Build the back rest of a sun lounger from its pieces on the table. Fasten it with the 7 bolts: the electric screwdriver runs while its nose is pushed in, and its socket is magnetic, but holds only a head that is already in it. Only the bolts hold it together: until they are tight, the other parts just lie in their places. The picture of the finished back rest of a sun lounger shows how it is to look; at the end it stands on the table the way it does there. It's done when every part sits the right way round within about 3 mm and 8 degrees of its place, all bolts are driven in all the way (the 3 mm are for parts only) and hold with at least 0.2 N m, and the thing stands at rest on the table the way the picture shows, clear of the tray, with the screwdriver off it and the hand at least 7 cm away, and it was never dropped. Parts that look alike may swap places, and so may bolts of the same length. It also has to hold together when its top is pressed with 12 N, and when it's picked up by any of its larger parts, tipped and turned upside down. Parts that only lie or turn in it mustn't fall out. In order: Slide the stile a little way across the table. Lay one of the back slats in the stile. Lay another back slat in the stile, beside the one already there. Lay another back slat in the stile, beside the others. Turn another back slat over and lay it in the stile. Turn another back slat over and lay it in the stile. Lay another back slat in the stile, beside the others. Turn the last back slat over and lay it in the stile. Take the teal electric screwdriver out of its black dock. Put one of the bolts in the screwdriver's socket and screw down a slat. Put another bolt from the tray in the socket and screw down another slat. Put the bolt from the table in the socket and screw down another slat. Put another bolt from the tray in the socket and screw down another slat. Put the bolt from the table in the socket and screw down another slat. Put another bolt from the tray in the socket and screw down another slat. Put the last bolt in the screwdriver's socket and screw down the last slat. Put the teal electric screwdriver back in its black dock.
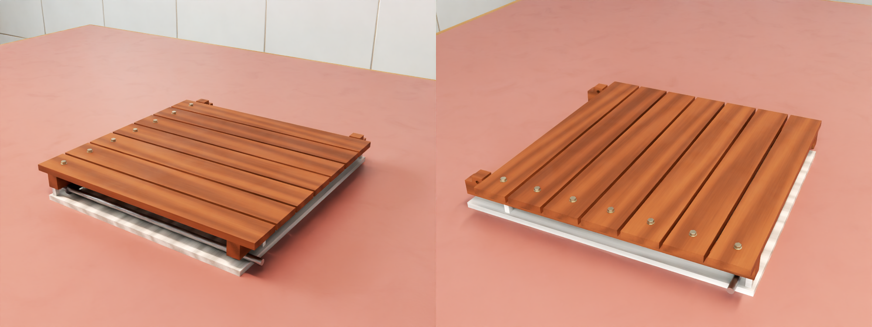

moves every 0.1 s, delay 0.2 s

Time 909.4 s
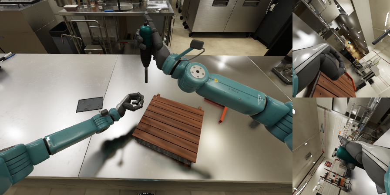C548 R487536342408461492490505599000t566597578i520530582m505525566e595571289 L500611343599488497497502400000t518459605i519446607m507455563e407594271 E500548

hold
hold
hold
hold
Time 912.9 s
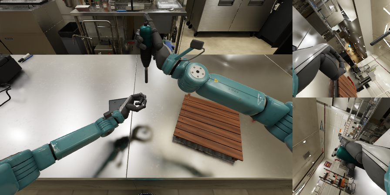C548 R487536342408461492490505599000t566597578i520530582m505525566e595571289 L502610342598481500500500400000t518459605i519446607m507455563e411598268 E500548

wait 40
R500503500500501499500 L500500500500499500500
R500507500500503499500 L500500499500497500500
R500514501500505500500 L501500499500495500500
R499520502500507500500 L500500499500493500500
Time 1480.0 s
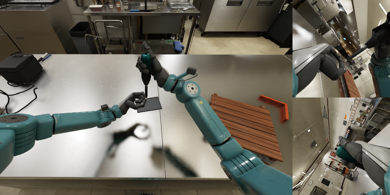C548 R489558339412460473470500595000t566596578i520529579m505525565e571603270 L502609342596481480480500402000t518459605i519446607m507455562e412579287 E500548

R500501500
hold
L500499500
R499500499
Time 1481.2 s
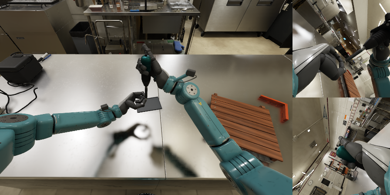C548 R489560339412460473470500595000t566596578i520529579m505525565e571603269 L502609342596481480480500402000t518459605i519446607m507455562e412579287 E500548

hold
hold
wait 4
Re495502499
hold
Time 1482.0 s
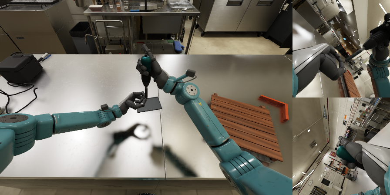C548 R489560339412460473470500595000t566596578i520529579m505525565e570603269 L502609342596481480480500402000t518459605i519446607m507455562e412579287 E500548

hold
hold
hold
hold
hold
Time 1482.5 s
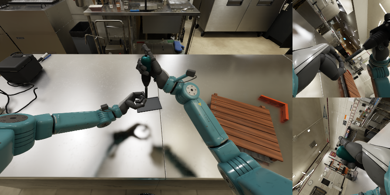C548 R489560339412460473470500595000t566596578i520529579m505525565e569604269 L502609342596481480480500402000t518459605i519446607m507455562e411579287 E500548

hold
hold
R500500500 Lt502495498
hold
R500501500 Li501506496
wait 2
Lt500495497
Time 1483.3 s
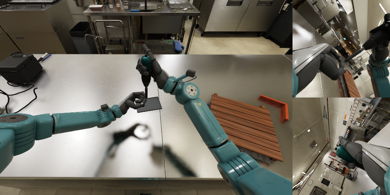C548 R489560340412460473470500595000t566596578i520529579m505525565e569604268 L502609342596481480480500402000t519459605i519446607m507455562e411579287 E500548

R499500500
hold
R500501499
hold
R500500500500499500500
hold
R500500500
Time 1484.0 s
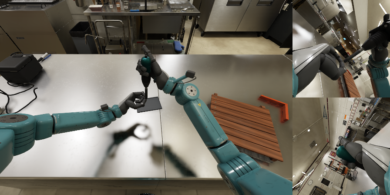C548 R489561339412460473470500595000t566596578i520529579m505526565e569604268 L502609342596481480480500402000t519459605i519446607m507455562e411579287 E500548

hold
hold
R500501500
hold
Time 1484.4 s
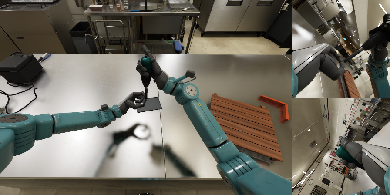C548 R489561339413460472469500595000t566596578i520529579m505525564e568604268 L502609342596481480480500402000t519459605i519446607m507455562e411579287 E500548

hold
hold
hold
hold
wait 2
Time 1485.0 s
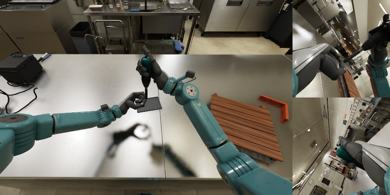C548 R489561339413460472469500595000t566596578i520529579m505525565e568604268 L502609342596481480480500402000t518459605i519446607m507455562e411579287 E500548

hold
hold
hold
hold
hold
hold
hold
hold
hold
hold
hold
hold
hold
hold
hold
hold
hold
hold
hold
hold
hold
hold
hold
hold
hold
hold
hold
Lt500495497
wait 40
Lt501494497
hold
hold
hold
hold
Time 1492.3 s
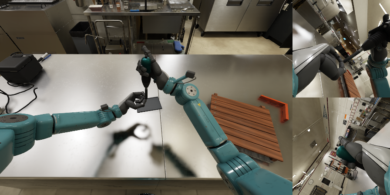C548 R489562339413460472469500595000t566596578i520529579m505525564e568604268 L502609342596481480480500402000t518459605i519446607m507455562e411579287 E500548

hold
hold
hold
hold
hold
hold
hold
hold
hold
hold
hold
hold
hold
hold
hold
hold
hold
hold
hold
hold
hold
Li501506497
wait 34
L500500500t500497498i500503498
Lt500501500i500499500
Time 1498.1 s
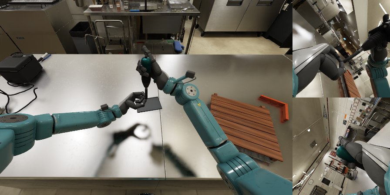C548 R489562339413460472469500595000t566596578i520529579m505525564e568604268 L502609342596481480480500402000t518459606i519446607m507455562e411579287 E500548

hold
Lt500502500i500498500
Lt500503500i500497500
Lt500508501i499492500m500501505
Lt500509502m500502507
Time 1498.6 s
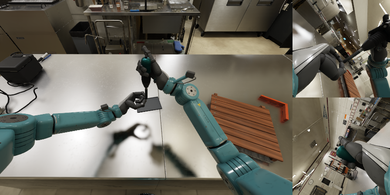C548 R489562339413460472469500595000t566596578i520529579m505525564e568604268 L502609342596481480480500402000t518460606i519445607m507455562e412579287 E500548

Lm500501508
Lt500503500m500500506
Lm500500505
hold
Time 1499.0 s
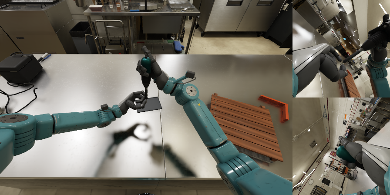C548 R489562339413460472469500595000t566596578i520529579m505525564e568604268 L502609342596481480480500402006t518468607i518437607m507457569e412579287 E500548

Li500499501
hold
R499498500
R499495500 L497501500
R500491500 L494501501
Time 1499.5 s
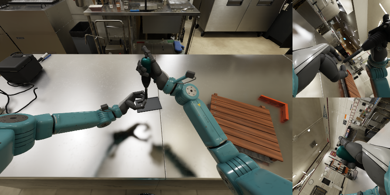C548 R489562339413460472469500595000t566596578i520529579m505525564e568604268 L502609342596481480480500402007t518469606i518436608m507457574e411579287 E500548

R501490499500502499500 L489502502
R502491498500503499500 L483503502501500501500
R504496494501506499500 L482503499501501503500
R507502491501510500500 L485502496502502506500
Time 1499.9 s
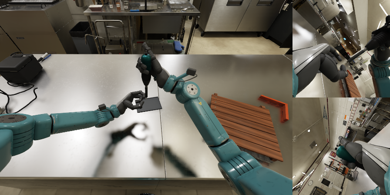C548 R489558339412460473471500596000t566596578i520529579m505525564e569604269 L499609343596482480480500402008t518469606i518436608m507457574e411579287 E500548

R510507488500514500500e510511475 L491501491503503509500
R511510486500516500500 L495500485504503513500
R511513485501517499500 L498500481504504516500
R512515483501518500500 L500499481505504516500
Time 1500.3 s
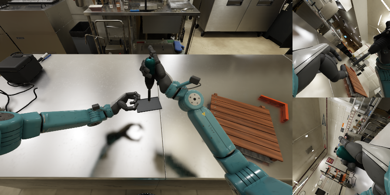C548 R491559337410460485484500599000t566596578i520529579m505525564e573607263 L494611341597490478478501403008t518469606i518436608m507457574e405575286 E500548

R512514482501518500500 L501498481505505516500
R512514483501519500500 L501498480505505516500
R512515484500519499500 L501498480504504515500
R512516485500519499500 L502499482504504514500
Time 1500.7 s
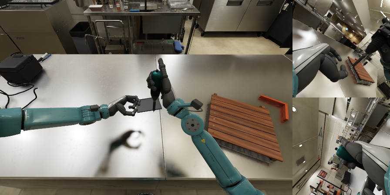C548 R497565331409460509510499599000t566596578i520529579m505526564e574612246 L493612333595514472472501404008t518469606i518436608m507457574e397567284 E500548

R511515486501518500500 L501499486503503511500
R509513488501516500500 L501499492502502507500
R506509490500512500500 L500500496501501504500
R503505494500508500500
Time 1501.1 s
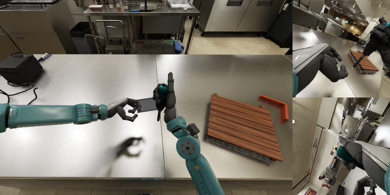C548 R503573325416460536540498592000t566596578i520529579m505525564e561616225 L494612325588535469467500406008t518469606i518436608m507457574e392561283 E500548

R501503497500505499500
hold
hold
hold
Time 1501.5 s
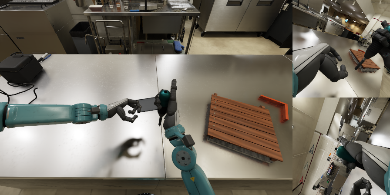C548 R504575323420460545550498587000t566596578i520529579m505525564e556615217 L494612324587538469466500406008t518469606i518436608m507457574e392560283 E500548

hold
hold
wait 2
R500499500499500500500
hold
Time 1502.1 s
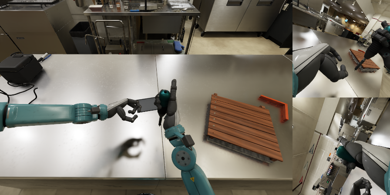C548 R504575323420460545550498587000t566596578i520529579m505525564e556615217 L494612324587537468466500406008t518469606i518436608m507457574e392560283 E500548

hold
hold
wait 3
B500497500
B500488500
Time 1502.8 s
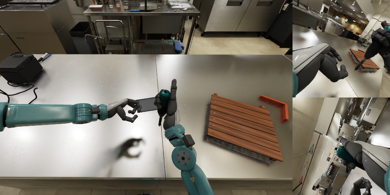C548 R504575323420460545550498587000t566596578i520529579m505525564e555614216 L494612324587537468466500406008t518469606i518436608m507457574e392560283 E500548

B500476500
B500463499
B500453499
B500446499
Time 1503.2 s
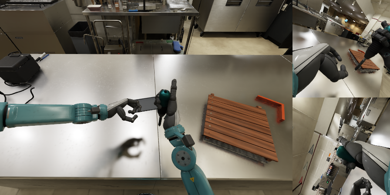C548 R505575323420460545550498587000t566596578i520529579m505525564e556614216 L494612324587537468466500406008t518469606i518436608m507457574e392560283 E500548

B500441499
B500438499
B500438499
B500442499
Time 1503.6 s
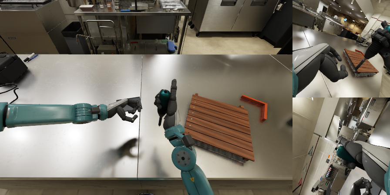C548 R504575323420460545550498587000t566596578i520529579m505525564e552614216 L494612324587537468466500406008t518469606i518436608m507457574e388560283 E500548

B500448499
B500456499
B500466500
B500478500
